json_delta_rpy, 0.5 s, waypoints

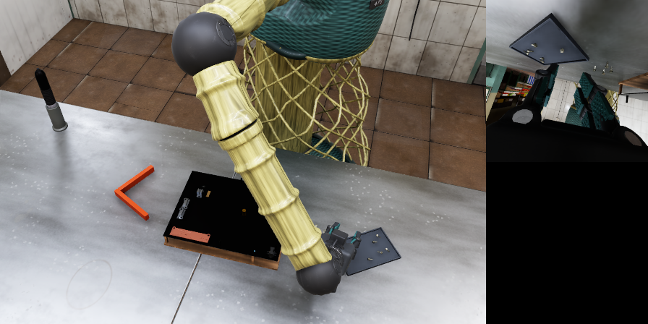R 595 -466 824, -34 76 -56, -91 -41 0, 41. Base. Camera 959 -1036 1762, -55 41 -73, 60 80 0

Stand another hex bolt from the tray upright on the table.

{"arm": {"position": {"x": 21.6, "y": -1.1, "z": -8.7}, "rotation": {"roll": 9.6, "pitch": 4.2, "yaw": -8.9}, "grip": 0.39}}
